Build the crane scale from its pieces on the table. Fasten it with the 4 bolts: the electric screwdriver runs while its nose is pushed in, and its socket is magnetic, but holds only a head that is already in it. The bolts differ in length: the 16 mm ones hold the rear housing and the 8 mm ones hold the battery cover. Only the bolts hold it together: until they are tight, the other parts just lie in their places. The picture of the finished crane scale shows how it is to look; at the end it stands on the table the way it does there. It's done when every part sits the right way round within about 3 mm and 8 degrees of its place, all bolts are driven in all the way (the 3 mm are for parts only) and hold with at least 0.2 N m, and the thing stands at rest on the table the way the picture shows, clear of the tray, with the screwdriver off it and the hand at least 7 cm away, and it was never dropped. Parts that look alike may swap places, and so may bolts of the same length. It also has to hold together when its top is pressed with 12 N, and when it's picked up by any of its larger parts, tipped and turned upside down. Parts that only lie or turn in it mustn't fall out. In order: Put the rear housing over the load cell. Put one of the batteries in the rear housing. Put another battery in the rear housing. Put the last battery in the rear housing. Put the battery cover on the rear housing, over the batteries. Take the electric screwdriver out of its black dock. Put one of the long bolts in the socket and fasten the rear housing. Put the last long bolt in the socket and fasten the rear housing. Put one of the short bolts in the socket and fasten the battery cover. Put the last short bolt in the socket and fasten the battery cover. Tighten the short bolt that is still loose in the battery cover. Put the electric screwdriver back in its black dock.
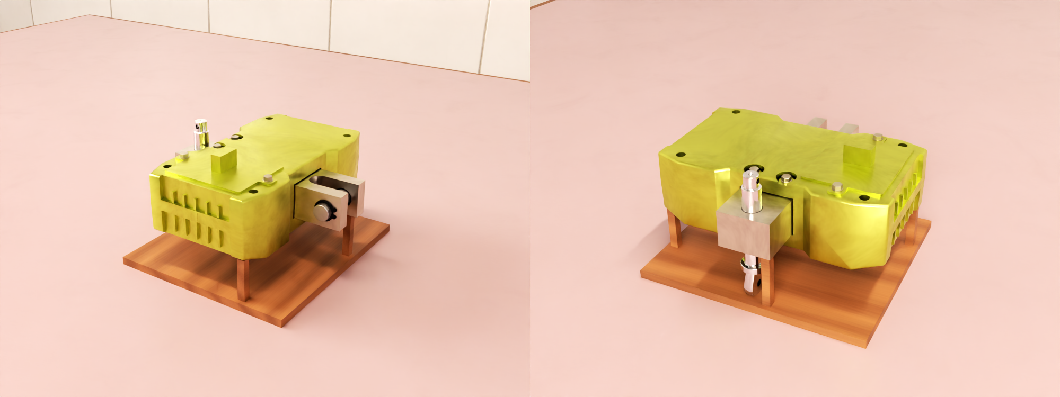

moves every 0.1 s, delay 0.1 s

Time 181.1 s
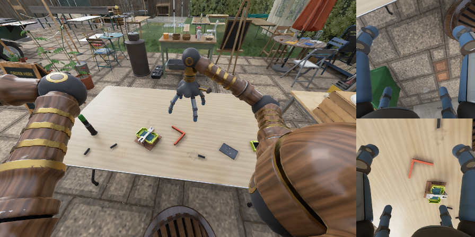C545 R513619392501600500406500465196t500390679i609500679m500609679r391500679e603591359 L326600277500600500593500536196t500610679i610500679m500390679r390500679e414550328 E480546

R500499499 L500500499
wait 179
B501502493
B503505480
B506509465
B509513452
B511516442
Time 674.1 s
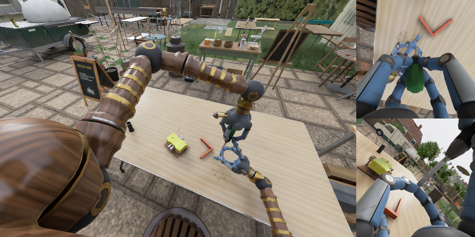C545 R570675351427480565567500574000t500492664i636500665m500508663r364500666e603669203 L570635351500600498431501572025t500522678i522500679m500477678r478500678e471541371 E523546

Rt500502498 L499502499500493500500t502474483
L499500499500497500500t502474483
Rm500498499 L498495499500497500500t502474483
L498495499500491499500t502474483
L499497499500485499500t502474483
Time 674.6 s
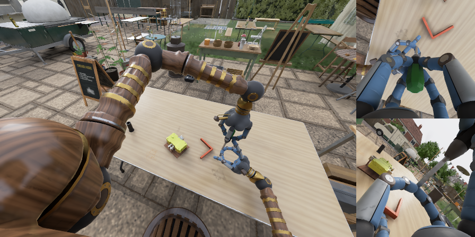C545 R570675351427480565567500574000t500492663i636500665m500508663r364500666e603669203 L570635350499600498421500561025t500522678i522500679m500477678r478500678e471539370 E523546

L499500500500487500500t502474483e502499499
L499502500499494500500t502474483
Lt502474483
Lt502474483
L498497499t502474483
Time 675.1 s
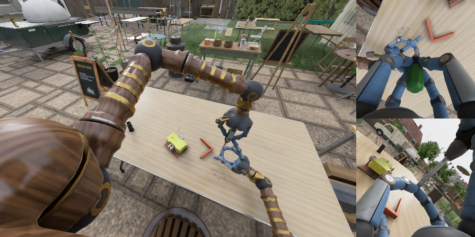C545 R570675351427480565567500574000t500492663i636500665m499508663r364500666e603669203 L571635351500600498412501547025t500522678i522500679m500477678r478500678e471539370 E523546

L498495499t502474483
L498493500t502474483
L498492500t502474483
L497491501500499500500t502474483
L496490501t502474483
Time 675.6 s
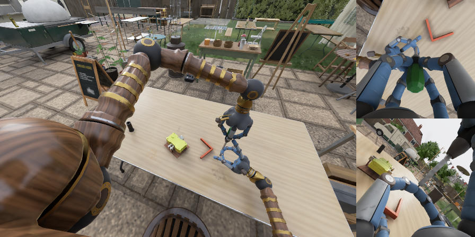C545 R570675351427480565567500574000t500493663i636500665m499507663r364500666e603669203 L570633351500600498412501547025t500522678i522500679m500477678r478500678e470538370 E523546

L493491502t502474483e495494500
L489492504t502474483
L486493505t502474483
L486494505t502474483
L490496503t502474483
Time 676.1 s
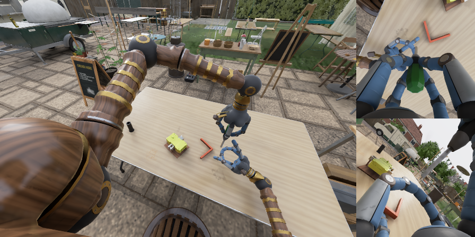C545 R570676351427480565567500574000t500493662i636500665m499507663r364500666e603669204 L567630353500600498412501547025t500522678i522500679m500477678r478500678e466536371 E523546

Lt502474483
Lt502474483
Lt502474483
Lt502474483
Lt502474483
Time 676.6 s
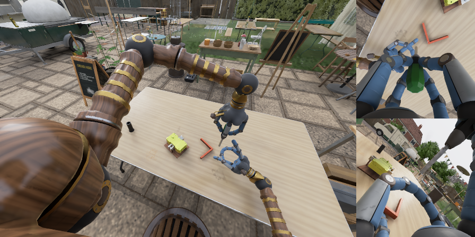C545 R570675351427480565567500574000t500493662i636500665m499507663r364500666e603669204 L564629354500600498412501547025t500522678i522500679m500477678r478500678e464535371 E523546

Lt502474483
Lt502474483
Lt502474483
Lt502474483
Lt502474483
Lt502474483
Lt502474483
Lt502474483
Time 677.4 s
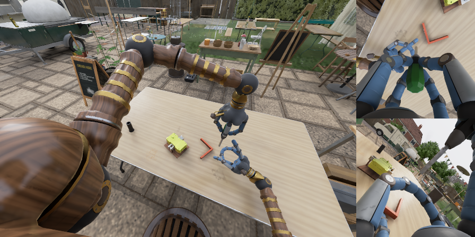C545 R570675351427480565567500574000t500493662i636500665m499507663r364500666e603669203 L564629354500600498412501547025t500522678i522500679m500477678r478500678e464535371 E523546

Lt502474483
Lt502474483
Lt502474483
Lt502474483
Lt502474483
Lt502474483
Lt502474483
Lt502474483
Lt502474483
Lt502474483
Lt502474483
Lt502474483
Lt502474483
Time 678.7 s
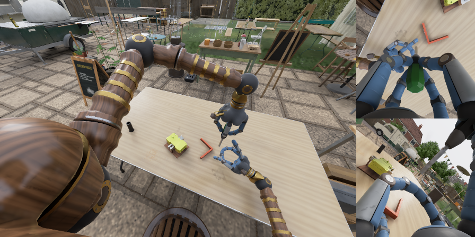C545 R570675351427480565567500574000t500493662i636500665m499507663r364500666e603669203 L564629354500600498412501547025t500522678i522500679m500477678r478500678e464535371 E523546

Lt502474483
Lt502474483
Lt502474483
Lt502474483
Lt502474483m499539472
Lt502474483
Lt502474483r539499472
Lt502474483
Lt502474483
Lt502474483
Lt502474483
Lt502474483
Lt502474483
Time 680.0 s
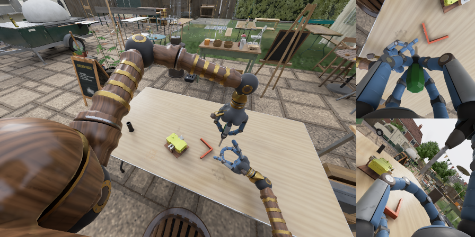C545 R570675351427480565567500574000t500493662i636500665m499507663r364500666e603669203 L564629354500600498412501547025t500522678i522500679m500477678r478500678e464535371 E523546

Lt502474483
Lt502474483
Lt502474483
Lt502474483
Lt502474483
Lt502474483
Lt502474483
Lt502474483
Lt502474483
Lt502474483
Lt502474483
Lt502474483
Lt502474483
Lt502474483
Lt502474483
Lt502474483
Lt502474483
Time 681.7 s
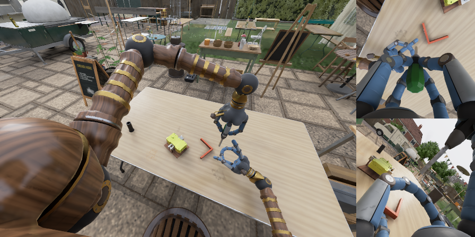C545 R570675351427480565567500574000t500493662i636500665m499507663r364500666e603669203 L564629354500600498412501547025t500522678i522500679m500477678r478500678e464535371 E523546

Lt502474483
Lt502474483
Lt502474483
Lt502474483
Lt502474483
Lt502474483r539500472
Lt502474483
Lt502474483
Lt502474483
Lt502474483
Lt502474483
Lt502474483
Lt502474483
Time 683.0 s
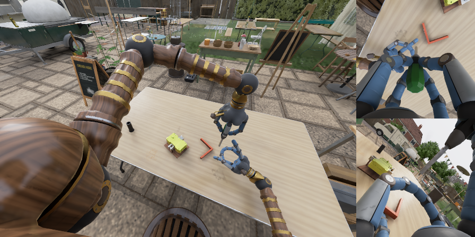C545 R570675351427480565567500574000t500493662i636500665m499507663r364500666e603669203 L564629354500600498412501547025t500522678i522500679m500477678r478500678e464535371 E523546

R500496498t500504497m501494495e505499500 L494500501501498500500t502474483
R504490494t500509492i497500502m501485487r497500497e516494495 L484503504501493500500t502474483
R508484490t500509492e522489491 L473506508500487500500t502474483e477497502
R511482487t500503496i502500499m500493493r497500498 L462509512500481500500t502474483
R513486486t500497500i508500494m500502499 L455511515500477500500t502474483m500539472e461497501
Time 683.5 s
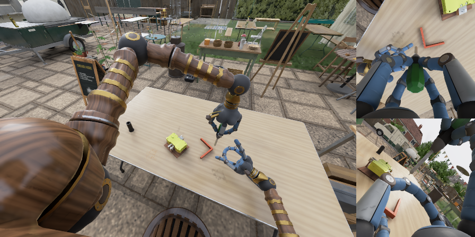C545 R573670349427480566567500574000t500495661i634500666m500506661r366500668e608666201 L556632356500600499406500534025t500522678i522500679m500477678r478500678e458534371 E523546

R513493486t500488502i510500492m500512502r487500489 L452512516500475500500t502474483
R512499487t500494502i508500493m500506502r490500492e504496494 L451512517500475500500t502474483e458496498
R513508487t500492502i505500496m500509502r492500493 L451511518500475500500t502474483
R512513488t500490501m500511501 L451510518500475500500t502474483e453512498
R509514491t500485500m500516500 L452511517500476500500t502474483
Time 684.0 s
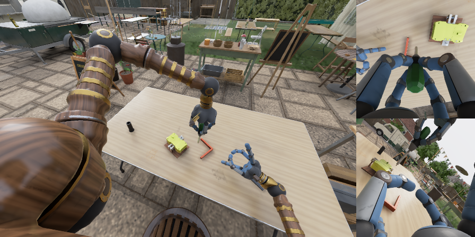C545 R581671342427480566567500574011t500484663i646500657m500515663r355500658e612663194 L531639366501600499401501487025t500522678i522500679m500477678r478500678e435532370 E523546

R505511494t500488500 L452512517500476500500t502474483
R502507497 L451511517500475501500t502474483
R501503498 L451510516500475501500t502474483e461502487
L452510516500475500500t502474483
R500500498 L453510517500475500500t502474483m499539472e465501485
